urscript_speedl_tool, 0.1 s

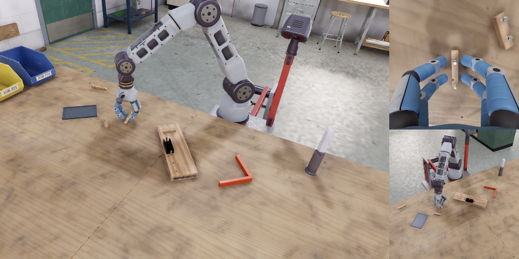R -234 733 1058, 1 100 0, -99 1 16, 23, tips 18 -19 147, 18 20 147, -18 20 147, -18 -20 147. Base. Camera 764, 5 59 80, 100 -9 0

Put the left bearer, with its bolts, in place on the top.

speedl(in_tool([-0.005, 0.003, 0.024, 0.00, 0.00, 0.00]), a=5)
rq_move(208)
set_thumb([0.000, 0.000, 0.000])
set_index([0.000, 0.000, 0.000])
set_middle([0.000, 0.000, 0.000])
set_ring([0.000, 0.000, 0.000])
set_base([0.000, 0.000, 0.00])
